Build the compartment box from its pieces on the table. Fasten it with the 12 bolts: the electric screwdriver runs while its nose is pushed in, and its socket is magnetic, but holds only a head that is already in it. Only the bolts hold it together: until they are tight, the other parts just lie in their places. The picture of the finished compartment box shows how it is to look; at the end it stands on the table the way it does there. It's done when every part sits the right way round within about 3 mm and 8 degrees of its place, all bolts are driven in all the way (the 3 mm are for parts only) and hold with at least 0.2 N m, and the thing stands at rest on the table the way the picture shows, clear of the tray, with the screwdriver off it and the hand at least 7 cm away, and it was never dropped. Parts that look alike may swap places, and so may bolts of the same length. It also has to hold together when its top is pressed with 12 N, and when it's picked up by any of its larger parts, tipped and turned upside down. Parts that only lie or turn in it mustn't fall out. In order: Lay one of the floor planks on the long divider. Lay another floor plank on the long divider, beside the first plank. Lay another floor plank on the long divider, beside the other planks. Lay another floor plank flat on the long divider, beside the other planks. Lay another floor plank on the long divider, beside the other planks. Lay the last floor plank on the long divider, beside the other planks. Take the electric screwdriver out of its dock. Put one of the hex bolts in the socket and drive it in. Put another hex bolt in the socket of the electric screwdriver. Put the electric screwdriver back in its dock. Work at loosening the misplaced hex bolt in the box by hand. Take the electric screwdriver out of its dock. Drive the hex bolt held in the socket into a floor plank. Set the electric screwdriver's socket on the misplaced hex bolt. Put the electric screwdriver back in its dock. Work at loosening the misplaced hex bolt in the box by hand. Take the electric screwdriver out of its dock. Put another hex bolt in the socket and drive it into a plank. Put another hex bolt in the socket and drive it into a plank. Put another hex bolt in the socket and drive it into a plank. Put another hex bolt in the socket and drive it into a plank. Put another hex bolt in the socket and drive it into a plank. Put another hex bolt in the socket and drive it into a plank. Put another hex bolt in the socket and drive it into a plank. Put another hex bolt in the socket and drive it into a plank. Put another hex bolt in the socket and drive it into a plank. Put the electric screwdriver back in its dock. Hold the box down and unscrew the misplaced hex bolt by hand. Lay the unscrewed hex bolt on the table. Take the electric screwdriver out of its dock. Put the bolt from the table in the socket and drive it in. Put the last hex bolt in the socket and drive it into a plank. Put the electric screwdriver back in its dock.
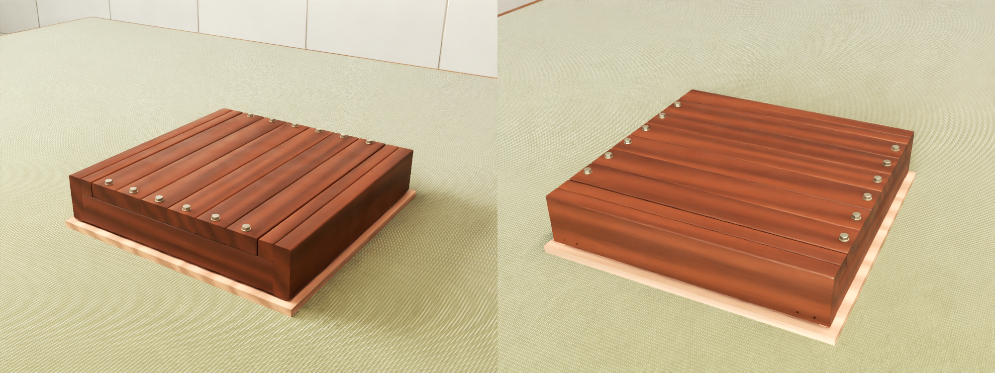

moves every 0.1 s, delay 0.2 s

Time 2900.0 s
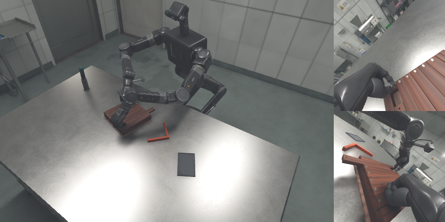C544 R433760532500593464496464407000t534568598i521543563m505540564r490538559l478537555e418716648 L426753479500600500576500565000t508460624i522450625m507455570r490459562l478459556e520722514

hold
Lt507492497i498507496
Lt507491497
hold
Li500508497
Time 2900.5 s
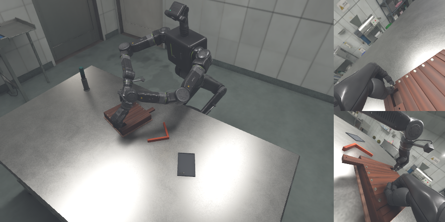C544 R433760532500593464496464407000t534568598i521543563m505540564r490538559l478537555e418716648 L426754479500600500576500565000t512462625i519447625m507455570r490459562l478459556e520722514

hold
Lt501502499i499497500
Lt501505499i499494500
Lt499504500i500495500
Lt495502500i503498500
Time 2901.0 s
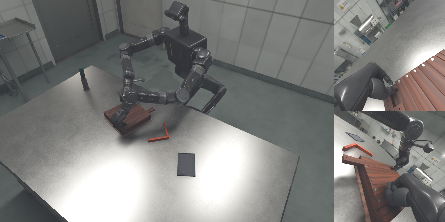C544 R433760532500593464496464407000t534568598i521543563m505540564r490538559l478537555e418716648 L426754479500600500576500565000t515464625i517446625m507455570r490459562l478459556e520722514

Lt492498500i507502500
Lt491495500i508504500
Lt494494500i505505500
Lt500493499i500506499
Lt505491499i496509498
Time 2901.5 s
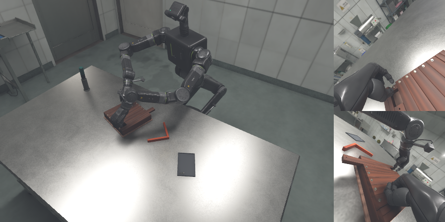C544 R433760532500593464496464407000t534568598i521543563m505540564r490538559l478537555e418716648 L426753479500600500576500565001t508465624i523444625m507455570r490459562l478459556e520722514

Lt508491498i496510497
Rt498489510 Lt508495500i497505499
Lt508495499
Li498505498
Lt507493498i498506497
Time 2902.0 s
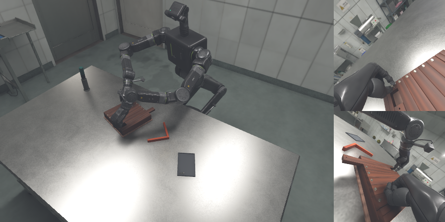C544 R433760532500593464496464407000t534568598i521543563m505540564r490538559l478537555e418716648 L426753479500600500576500565000t509460624i522449625m507455570r490459562l478459556e520722514

Lt507492497
Lt507492497i498507497
Rt498488509 Lt507491497i498508497
hold
hold
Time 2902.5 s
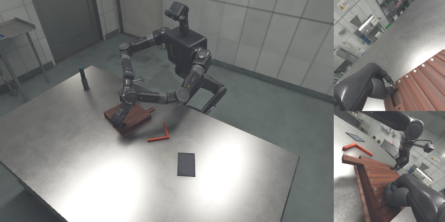C544 R433760532500593464496464407000t534568599i521543563m505540564r490538559l478537555e418716648 L426754479500600500576500565000t512462625i519447626m507455570r490459562l478459556e520722514

Lt501501500i500498500
Lt500504499i499495499
Lt500504499
Lt497502499i502497500
Lt493500500i506500501
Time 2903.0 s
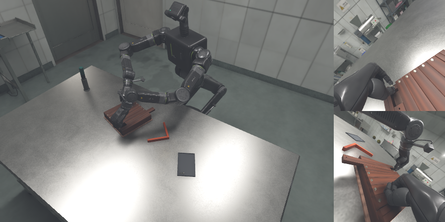C544 R433760532500593464496464407000t534568598i521543563m505540564r490538559l478537555e418716648 L426753479500600500576500565000t515465625i516444625m507455570r490459562l478459556e520722514

Lt491497500i509503500
Lt492495500i507505500
Lt498494500i502506499
Lt504492499i498507498
Lt507490498i495510497
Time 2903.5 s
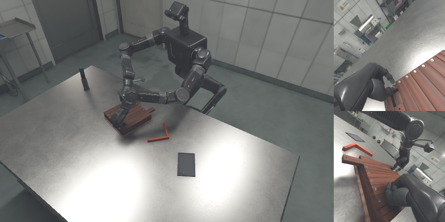C544 R433760532500593464496464407000t534568598i521543563m505540564r490538559l478537555e418716648 L426753479500600500576500565000t507465624i525445625m507455570r490459562l478459556e520722514

Lt508494499i496507498
Lt508495499
Li498505498
Lt507493498
Lt507492497i498506497
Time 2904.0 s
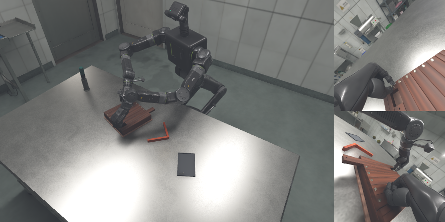C544 R433760532500593464496464407000t534568598i521543563m505540564r490538559l478537555e418716648 L426753479500600500576500565000t509461625i521449625m507455570r490459562l478459556e520722514

Li498507497
Lt507491497
Li499508497
Lt506490497
Lt502500500i499499500
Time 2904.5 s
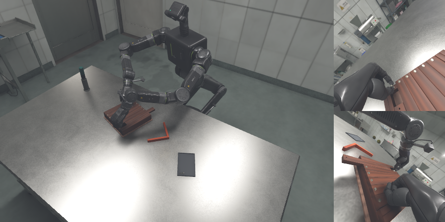C544 R433760532500593464496464407000t534568598i521543563m505540564r490538559l478537555e418716648 L426754479500600500576500565000t513463624i518447625m507455570r490459562l478459556e520722514

Lt501503500i499497500
Lt500504500i499495500
Lt499503499i501496499
Lt495501500i505499500
Lt491498499i508502500
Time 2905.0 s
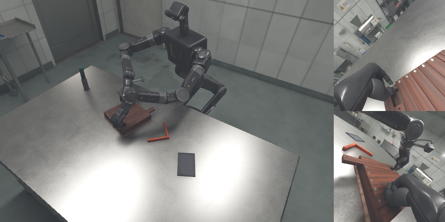C544 R433760532500593464496464407000t534568598i521543563m505540564r490538559l478537555e418716648 L426753479500600500576500565002t515466625i516444625m507455570r490459562l478459556e520722514

Lt491495500i508505500
Lt495494500i504505500
Lt501493500i499506499
Lt506491499i496509498
Lt508490498i496510497
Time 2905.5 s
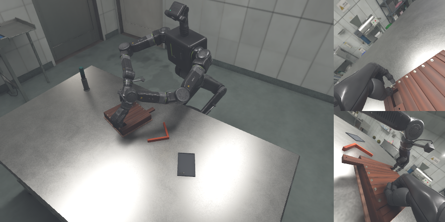C544 R433760532500593464496464407000t534568598i521543563m505540564r490538559l478537555e418716648 L426753479500600500576500565000t507464625i525446625m507455570r490459562l478459556e520722514

L500499500t508495499i497505499
L500499500
Lt508494498i498505498
Li498506497
Lt507492497i498507496
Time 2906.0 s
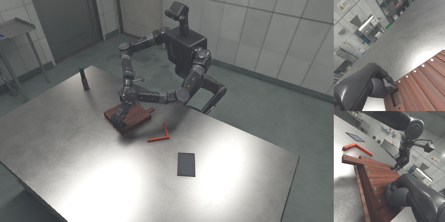C544 R433760532500593464496464407000t534568598i521543563m505540564r490538559l478537555e418716648 L426753479500600500576500565000t510461625i521448626m507455570r490459562l478459556e520722514

Lt507491497
Li498508497
Lt506490496
hold
Lt501501500i500498500
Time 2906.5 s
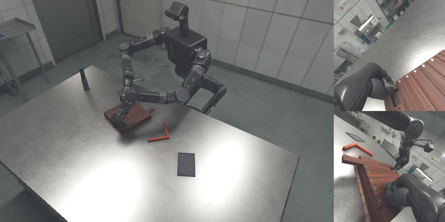C544 R433760532500593464496464407000t534568598i521543563m505540564r490538559l478537555e418716648 L426753479500600500576500565000t513463625i519447625m507455570r490459562l478459556e520722514

Lt500504500i500495500
Lt499504500
Lt496502500i503498500
Lt493499500i507501500
Lt491496500i508504500
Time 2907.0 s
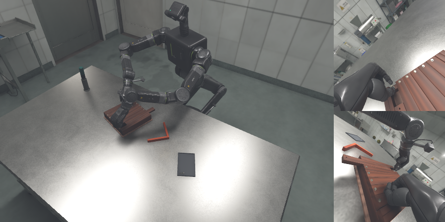C544 R433760532500593464496464407000t534568598i521543563m505540564r490538559l478537555e418716648 L426753479500600500576500565003t515466624i516442626m507455570r490459562l478459556e520722514

Lt494494499i506505499
Lt499494499i501506499
Lt504492499i497508498
Lt507491499i495510498
Lt508494499i496506498
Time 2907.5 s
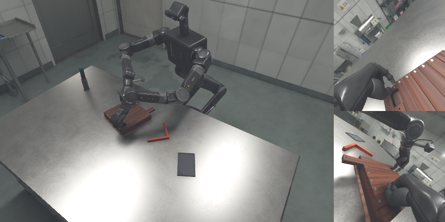C544 R433760532500593464496464407000t534568598i521543563m505540564r490538559l478537555e418716648 L426753479500600500576500565000t507462624i525447625m507455570r490459562l478459556e520722514

Li498504498
Lt508494498
Lt508492498i499503498
Lt507491497i498503497
Lt506490497
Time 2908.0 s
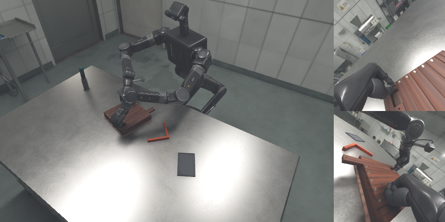C544 R433760532500593464496464407000t534568598i521543563m505540564r490538559l478537555e418716648 L426753480500600500576500565000t509463625i521451625m507455570r490459562l478459556e520722514

Li498500499
Lt504491497
Li499500500
R500517503 Lt500502500i498491503
Lt500505500i498488503
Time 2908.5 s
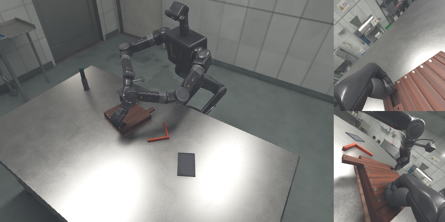C544 R433760532500593464495464407000t534568598i521543563m505540564r490538559l478537555e418716647 L426753480500600500576500565000t515462625i518455623m507455570r490459562l478459556e519722514

Lt501506500i498487503
Lt498504500i500490502
L501499500t494500500i505498500
Lt491496500i508502500
L500499500t492494500i508504500
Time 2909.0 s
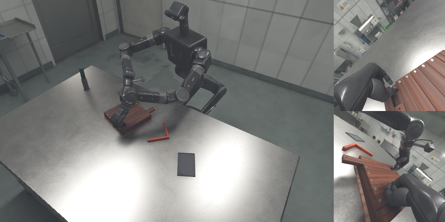C544 R433760532500593464495464407000t534568598i521543563m505540564r490538559l478537555e418716648 L426753479500600500576500565004t515467624i516442626m507455570r490459562l478459556e520722514

Rt499488510 Lt497494499i504505499
Lt502493499i498507499
Lt506491498i495510497
Lt508491498i496509497
Lt508495499i498505498
